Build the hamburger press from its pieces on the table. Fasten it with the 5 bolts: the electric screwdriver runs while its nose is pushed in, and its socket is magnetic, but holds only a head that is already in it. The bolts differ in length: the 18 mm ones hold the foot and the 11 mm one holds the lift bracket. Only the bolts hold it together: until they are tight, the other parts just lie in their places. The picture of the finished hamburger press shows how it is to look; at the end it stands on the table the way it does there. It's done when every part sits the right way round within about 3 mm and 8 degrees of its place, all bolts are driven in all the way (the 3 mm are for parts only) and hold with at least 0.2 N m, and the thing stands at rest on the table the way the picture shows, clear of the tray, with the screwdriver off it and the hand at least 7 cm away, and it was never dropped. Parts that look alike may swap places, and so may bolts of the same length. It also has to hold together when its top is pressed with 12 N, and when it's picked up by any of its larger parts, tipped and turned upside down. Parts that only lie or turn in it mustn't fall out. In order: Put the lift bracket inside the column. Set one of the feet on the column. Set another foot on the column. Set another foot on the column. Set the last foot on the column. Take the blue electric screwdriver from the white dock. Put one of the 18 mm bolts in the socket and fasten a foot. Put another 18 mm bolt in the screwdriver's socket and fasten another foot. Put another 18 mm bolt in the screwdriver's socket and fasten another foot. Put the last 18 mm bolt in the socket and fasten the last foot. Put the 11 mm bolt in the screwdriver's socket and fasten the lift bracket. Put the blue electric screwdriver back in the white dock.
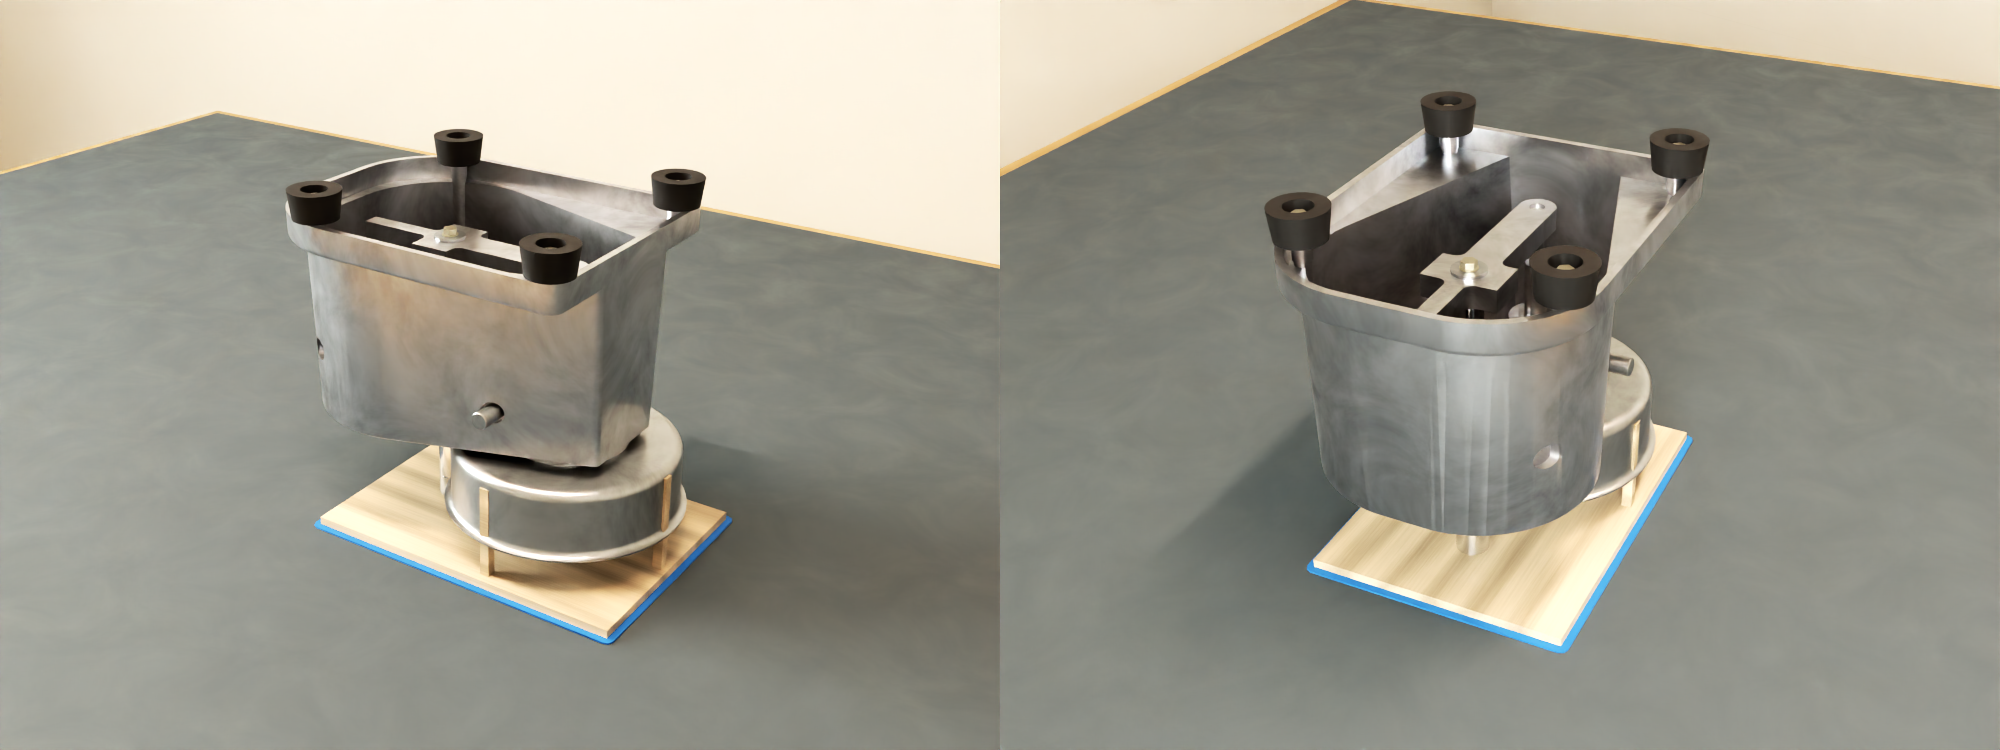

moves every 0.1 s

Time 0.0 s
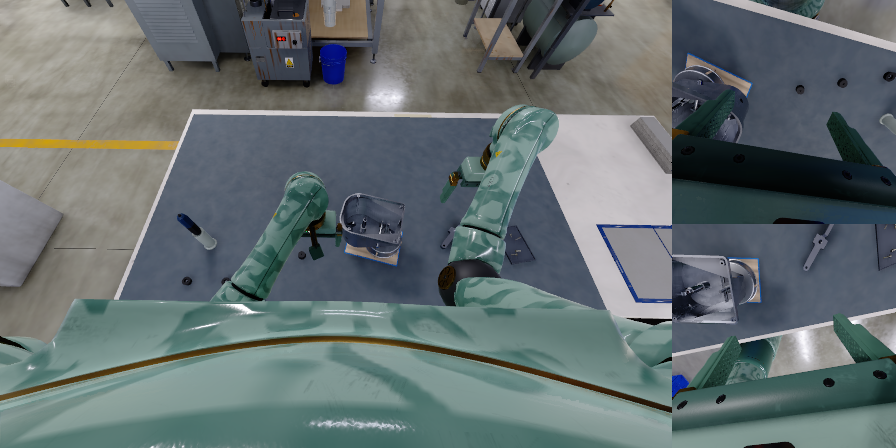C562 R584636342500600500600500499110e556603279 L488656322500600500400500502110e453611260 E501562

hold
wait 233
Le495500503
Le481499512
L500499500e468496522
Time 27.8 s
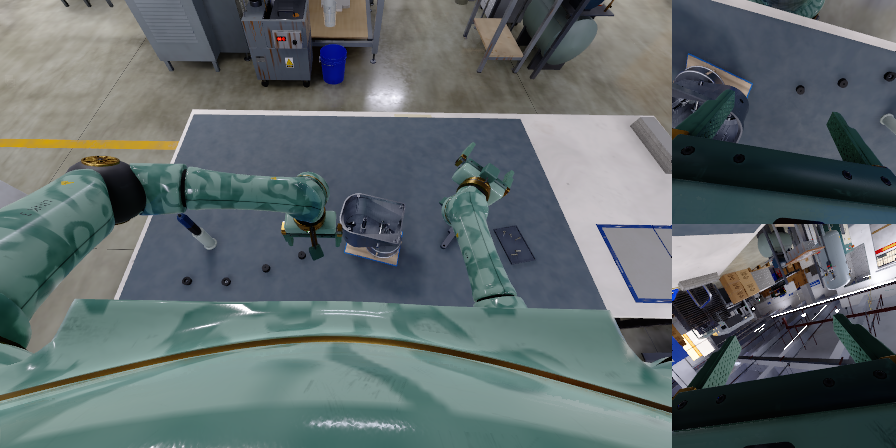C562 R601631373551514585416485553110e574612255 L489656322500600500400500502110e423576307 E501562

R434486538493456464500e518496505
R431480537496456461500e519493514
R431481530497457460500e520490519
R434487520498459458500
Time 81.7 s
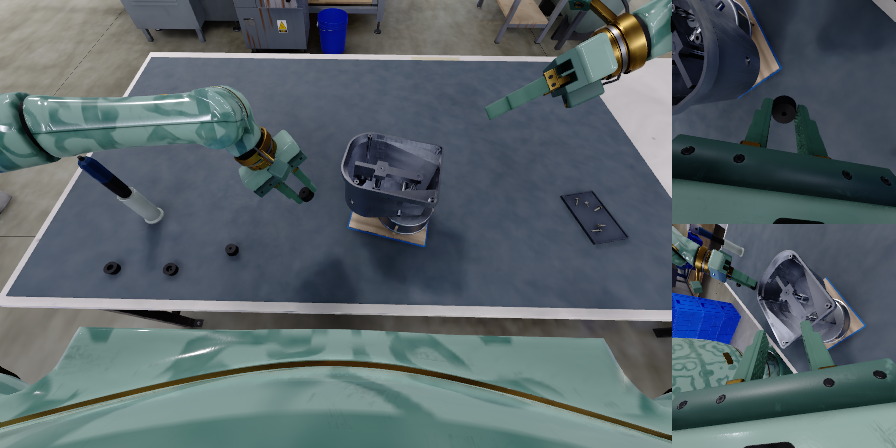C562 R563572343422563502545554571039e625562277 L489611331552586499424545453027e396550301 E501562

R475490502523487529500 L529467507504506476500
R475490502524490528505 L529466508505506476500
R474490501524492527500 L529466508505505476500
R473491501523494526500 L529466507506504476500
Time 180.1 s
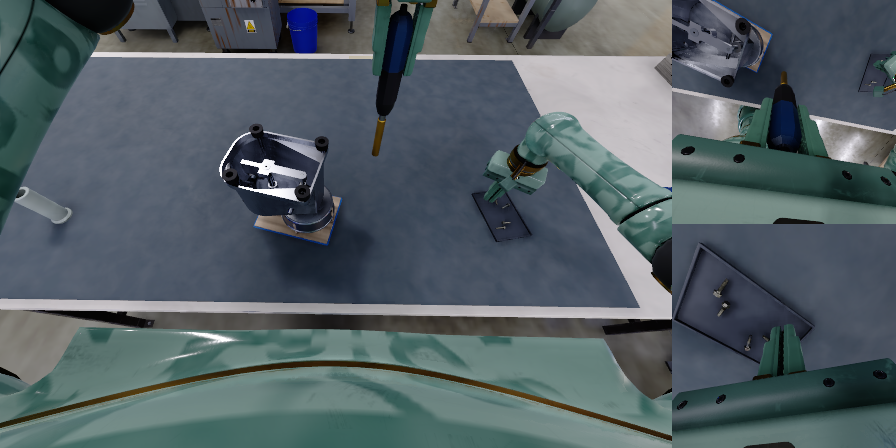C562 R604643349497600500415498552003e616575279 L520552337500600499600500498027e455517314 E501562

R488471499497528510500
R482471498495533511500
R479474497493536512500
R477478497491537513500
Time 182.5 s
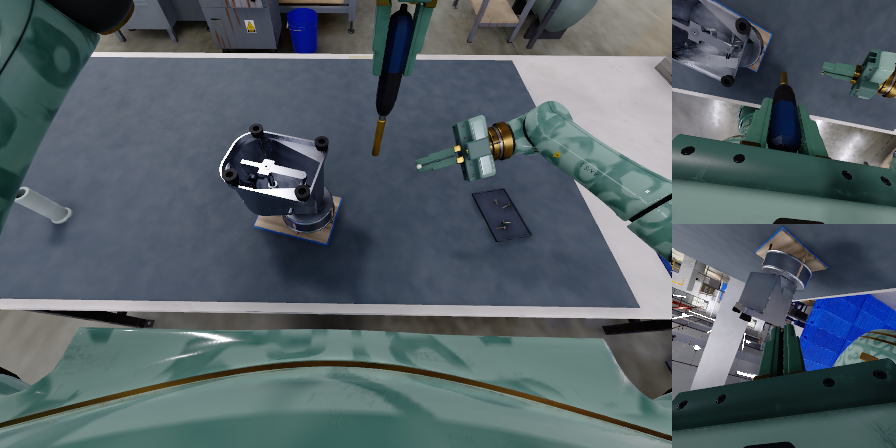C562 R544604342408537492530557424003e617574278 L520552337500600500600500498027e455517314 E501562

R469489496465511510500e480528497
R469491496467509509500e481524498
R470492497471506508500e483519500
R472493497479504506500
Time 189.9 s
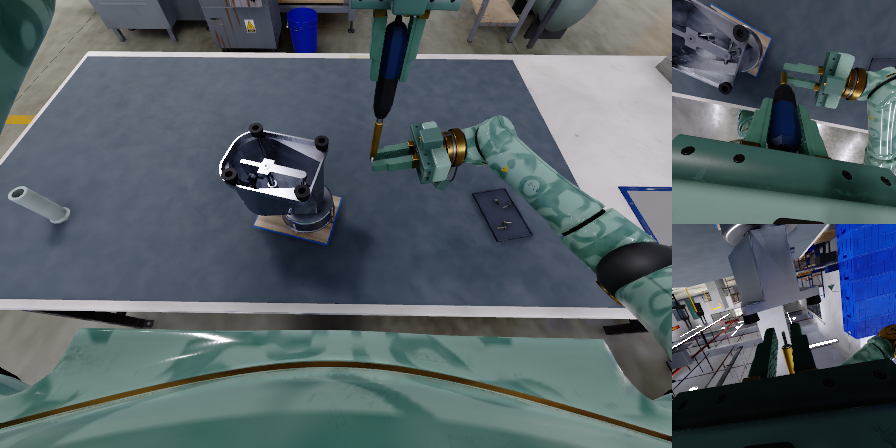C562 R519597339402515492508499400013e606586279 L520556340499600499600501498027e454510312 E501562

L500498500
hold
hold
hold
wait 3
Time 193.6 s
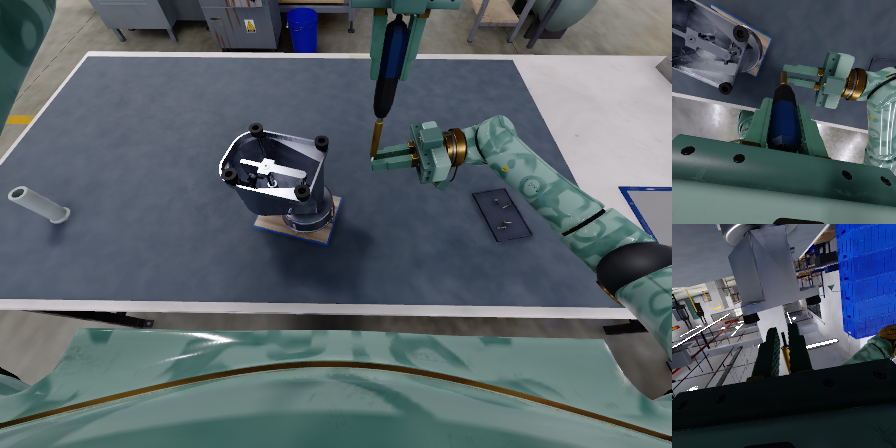C562 R519597339402515492508500400012e606586279 L520555340499600499600501498027e455510312 E501562

hold
hold
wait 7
R502499500 L500497499
R506500500 L500492499
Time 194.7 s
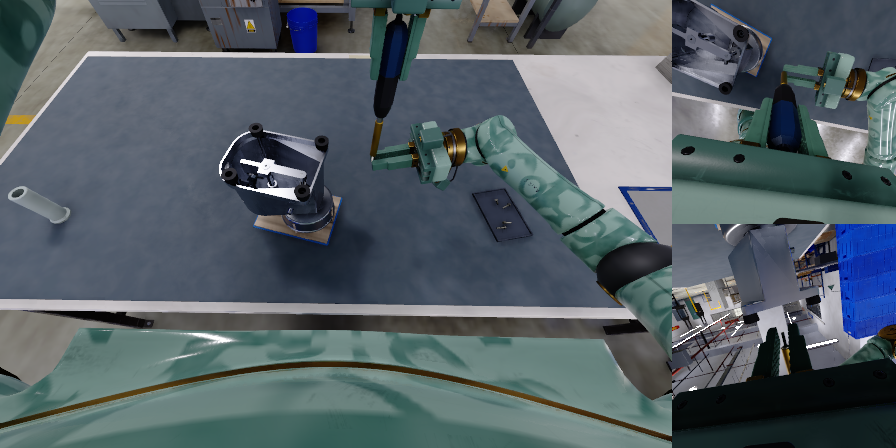C562 R519597339402515492508500400012e606585279 L520555340499600499600501498027e455510312 E501562

R514501500 L498485500
R525502501500500497500 L492477503
R535503502500500493500 L482475509
R542506501501500489500 L468480517
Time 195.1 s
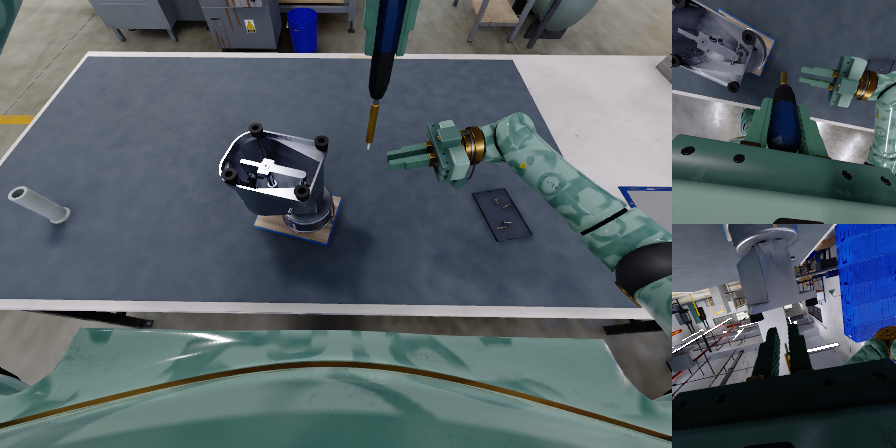C562 R528598340402519492508499400012e611582278 L518548341499600499600501498027e453506311 E501562

R544510499501500486500 L460490521
R544512498500500483500 L458498522
R543513497500500481503 L463507520501499500500
R544513497501500480500 L474515514
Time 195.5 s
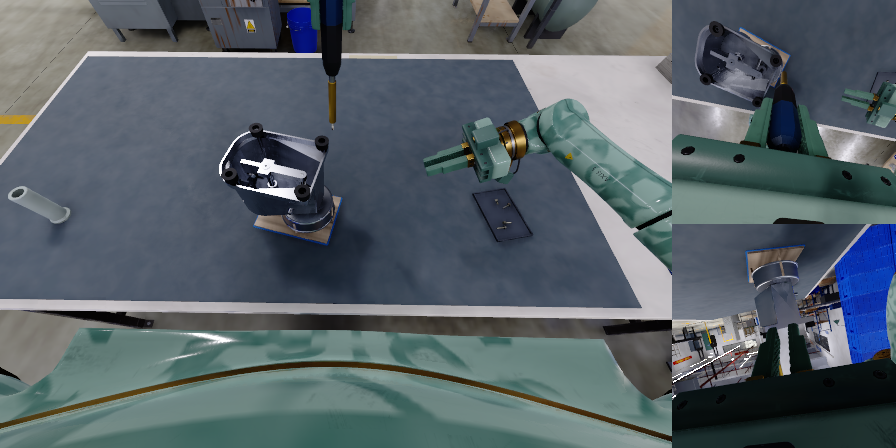C562 R550603340410543493507498400014e621573275 L499546351500600500600500499027e441508312 E501562

R544513496501500479496 L485518508
R545512495501500478500 L494514503
R545511495501500478500 L499508500
R544513495501501478500
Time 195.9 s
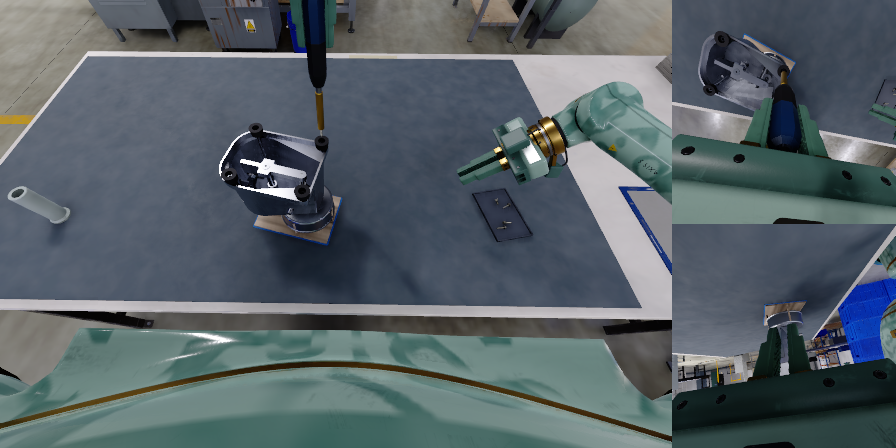C562 R569609338428570494506498400010e627564271 L495553354500600500600500499027e437512313 E501562

R544514494501501478500
R544515493501501478500 L499499499
R545515493501500478500
R544517493501500478500
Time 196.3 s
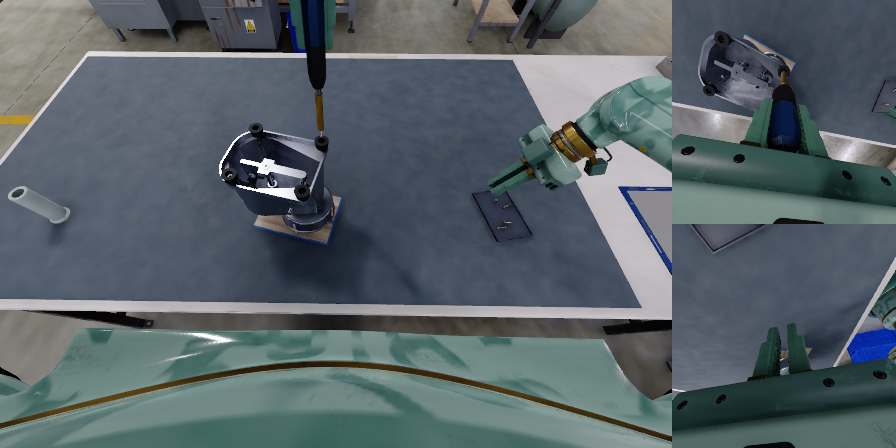C562 R589616336455589496504497400010e631559268 L495553354500600500600500499027e437513314 E501562

R544519494501501479500
R543522495501501480500
R541526496501501481500
R535531496501501483500
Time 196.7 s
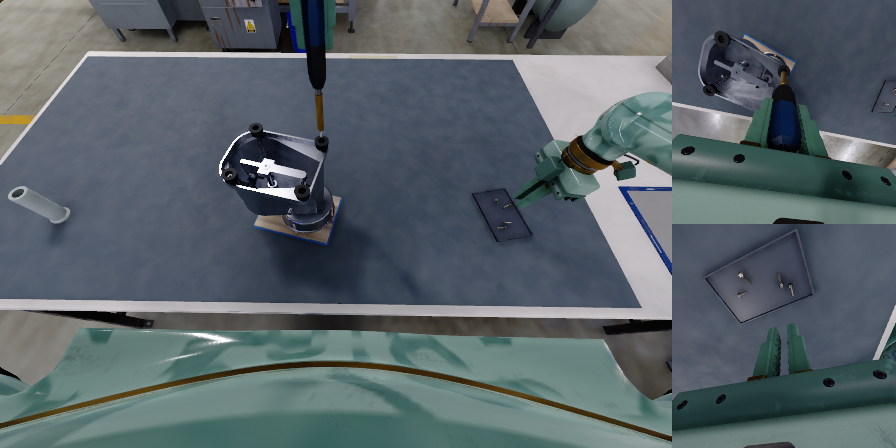C562 R608626334483599498502498400010e633558265 L495553354500600500600500499027e437513314 E501562

R526534496501501486500
R514532498501500490500
R506526499501500493500
R501517500
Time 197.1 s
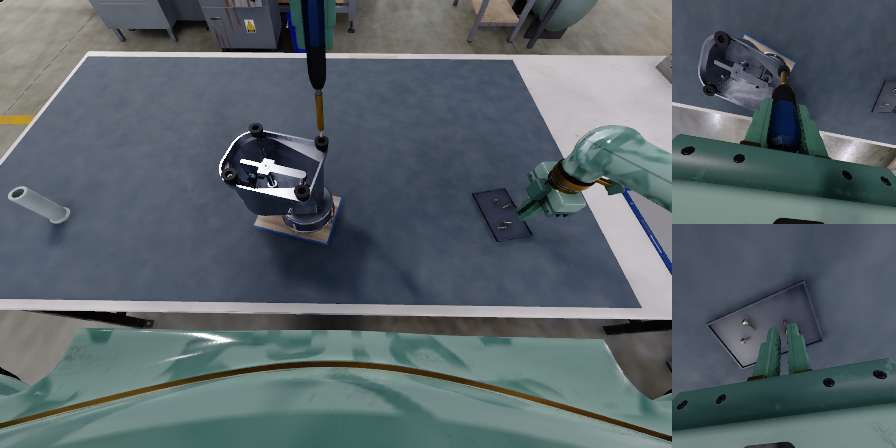C562 R616639333499600499501499400010e631562266 L495553354500600500600500499027e437513314 E501562

R500510499
hold
hold
hold
hold
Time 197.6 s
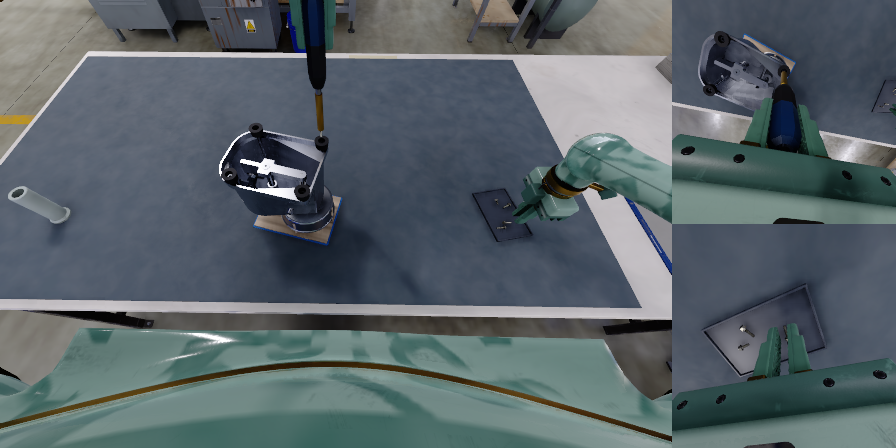C562 R616642333500600499501499400010e630564266 L495553354500600500600500499027e437513314 E501562

hold
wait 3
L500500498
L500502498
L500503499
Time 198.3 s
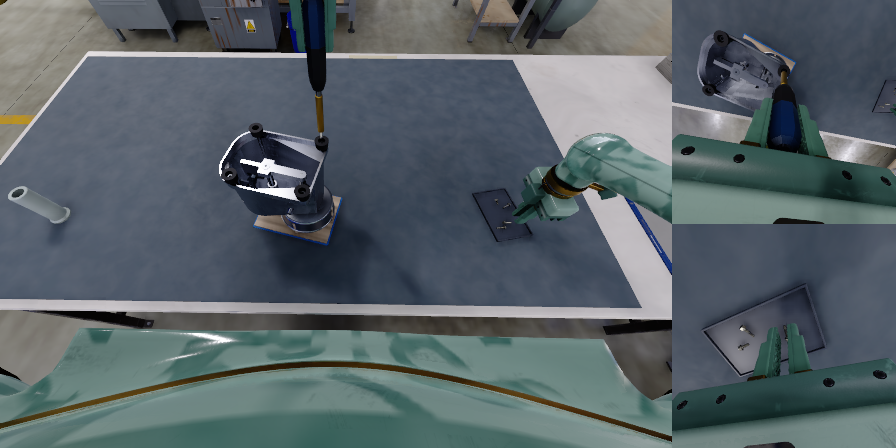C562 R616642333500600499501499400010e630564266 L495554353500600500600500499027e436513314 E501562

L500503499
L500503498
L500503498
L500503499
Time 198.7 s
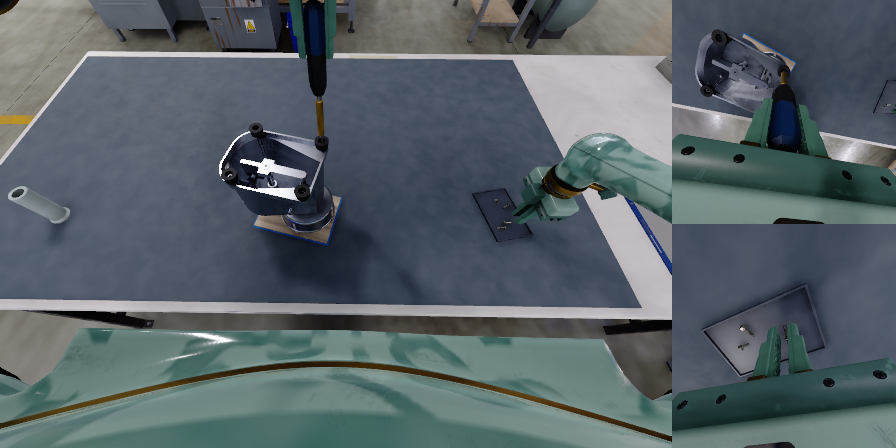C562 R616642333500600499501499400010e630564266 L495556353500600500600500499027e436514314 E501562

L500504499
L500504499
L500503499
L500503499
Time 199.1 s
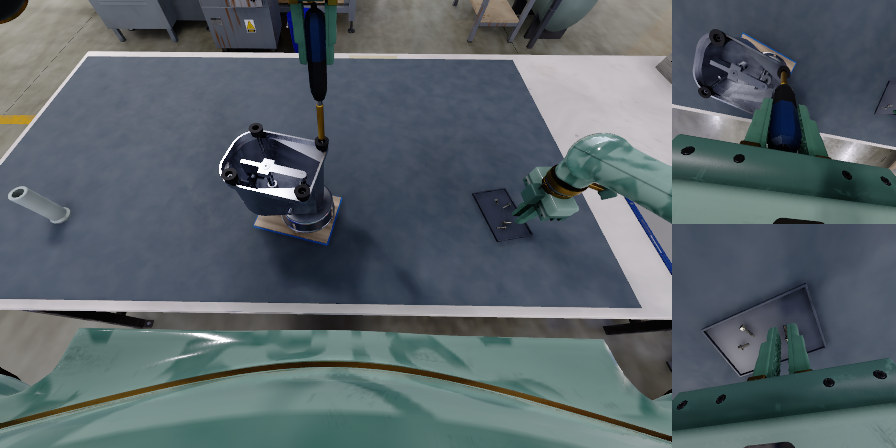C562 R616642333500600499501499400010e630564266 L495558353500600500600500499027e436516314 E501562

L500503498
L500503498
L500503499
L500503499
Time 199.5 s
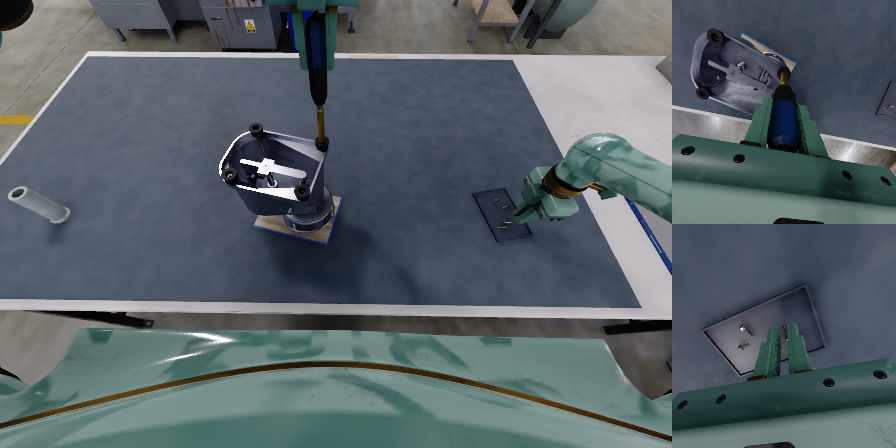C562 R616642333500600499501499400010e630564266 L495560353500600500600500499027e435517315 E501562

L500503499
L500505500
R499500500 L500506500
R500500500 L500498500
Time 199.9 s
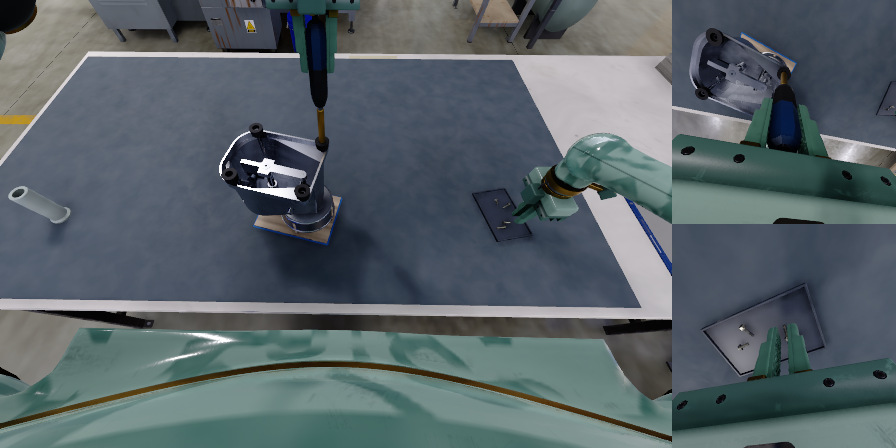C562 R616642333500600499501499400010e630564266 L496561353499600500600501499027e435517315 E501562

hold
hold
hold
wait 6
L500501500
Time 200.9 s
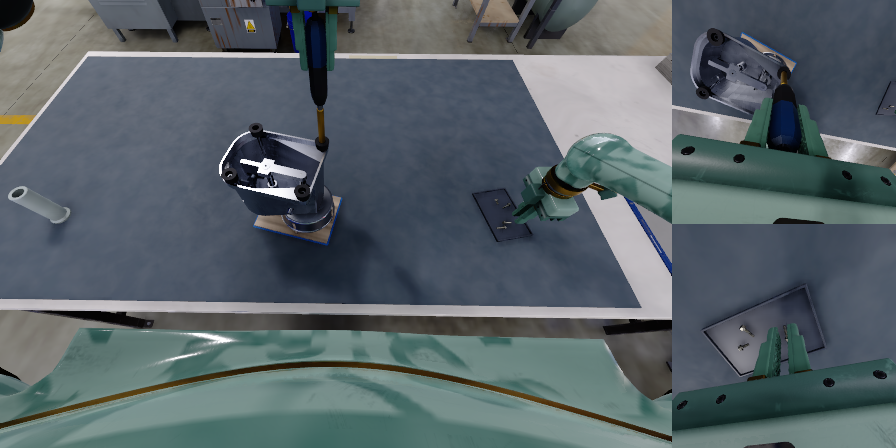C562 R616642333500600499501499400010e630564266 L495560353499600500600501499027e435517315 E501562

L500503500
L500504499
L500504499
L500504500
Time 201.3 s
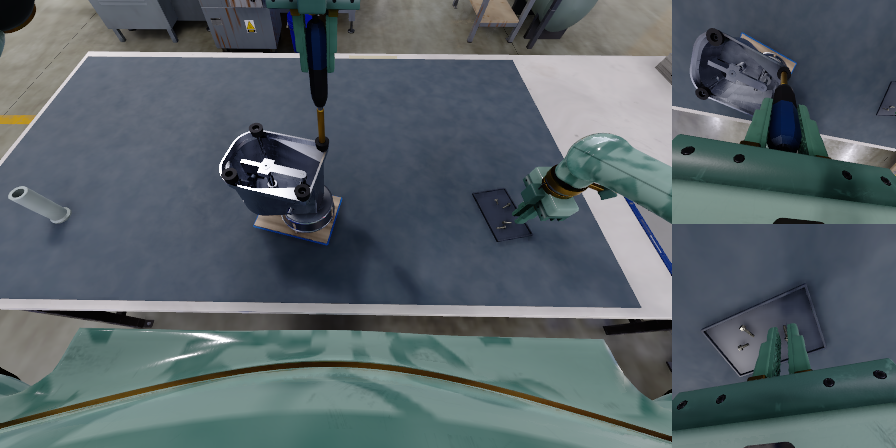C562 R616642333500600499501499400010e630564266 L496561353499600501600501499027e435517315 E501562

L500505500
L500505500
L499505500
hold
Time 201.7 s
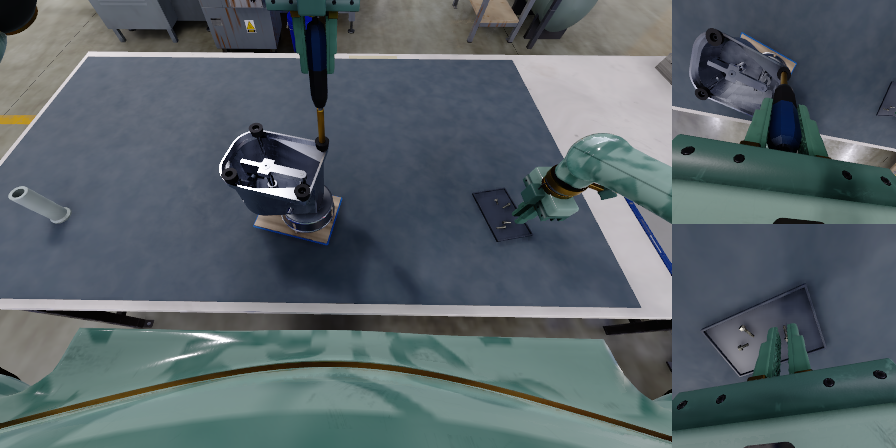C562 R616642333500600499501499400010e630564266 L495561353499600500600501499027e435518315 E501562

L500505500
L500506500
hold
hold
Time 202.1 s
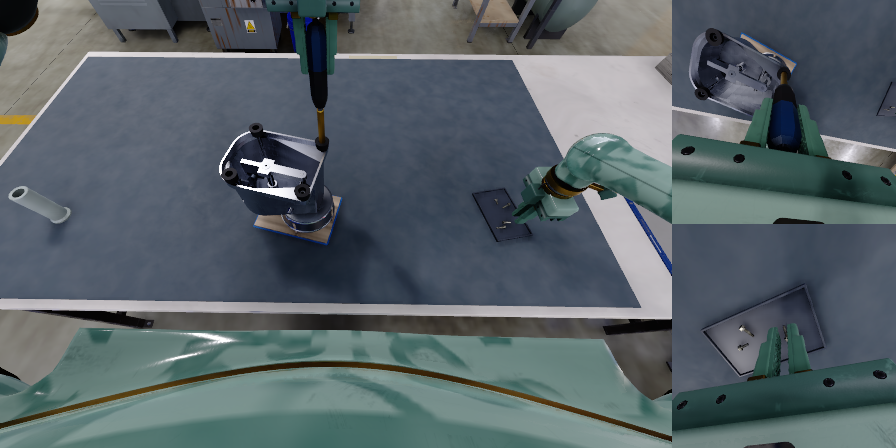C562 R616642333500600499501499400010e630564266 L496561353499600501600501499027e435518315 E501562

hold
hold
L500506500
hold
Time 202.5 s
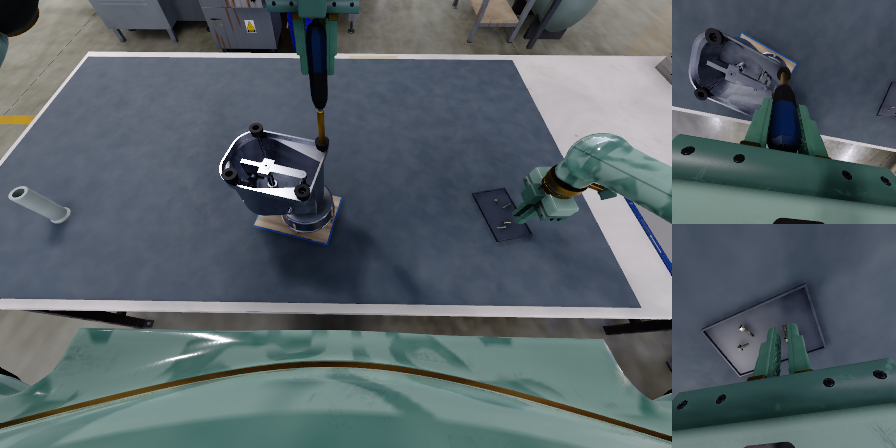C562 R616642333500600499501499400010e630564266 L496562353499600501600501499027e435518315 E501562

hold
hold
L500506500
hold
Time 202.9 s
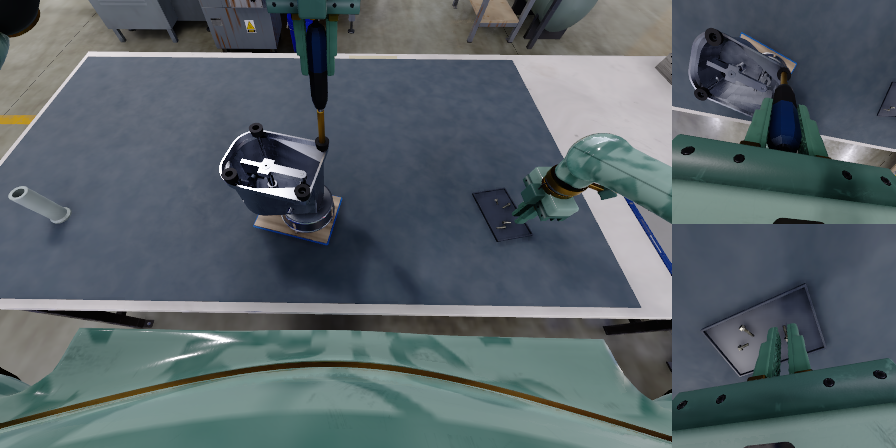C562 R616642333500600499501499400010e630564266 L496562353499600501600501499027e435518315 E501562

hold
hold
L499506500
hold
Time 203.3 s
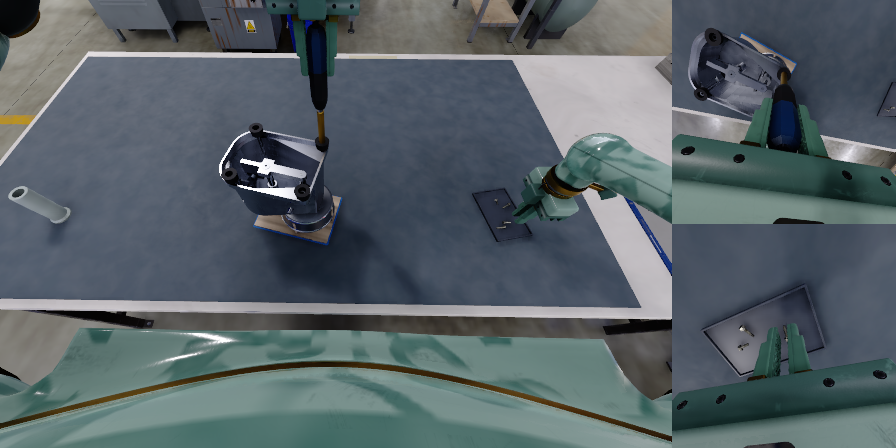C562 R616642333500600499501499400010e630564266 L495562353499600501600501499027e435518315 E501562

hold
L500506500
hold
hold
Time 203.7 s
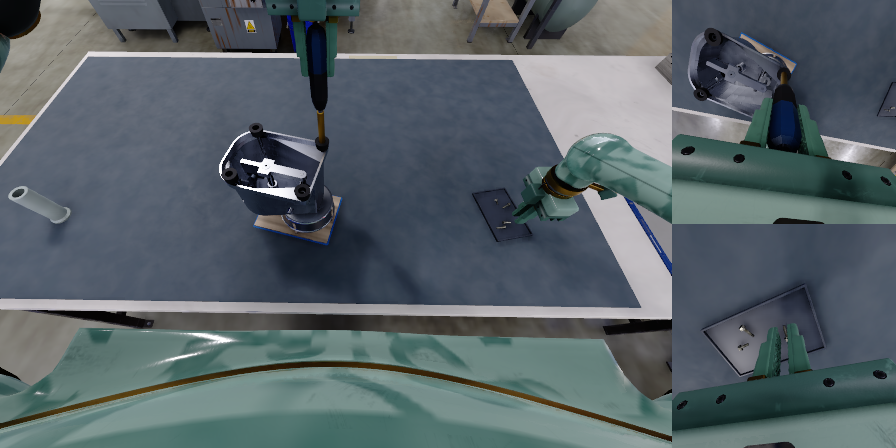C562 R616642333500600499501499400010e630564266 L496562353499600501600501499027e435518315 E501562

hold
L500506500
hold
hold
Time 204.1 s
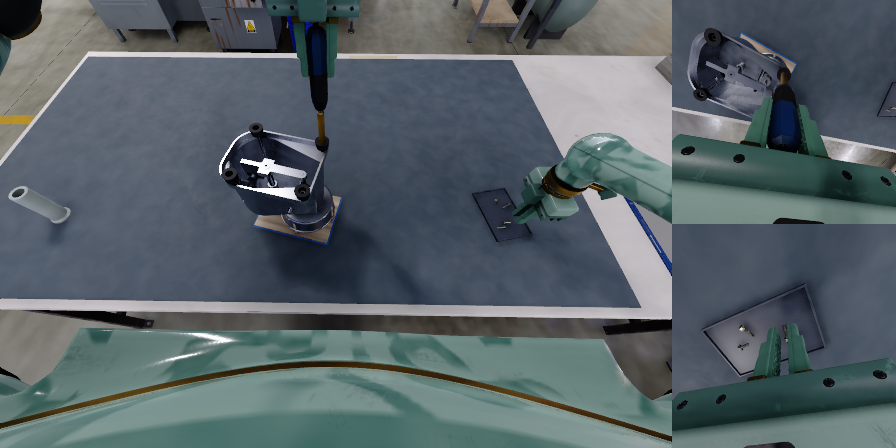C562 R616642333500600499501499400010e630564266 L496563353499600501600501499027e435519315 E501562

hold
hold
hold
hold
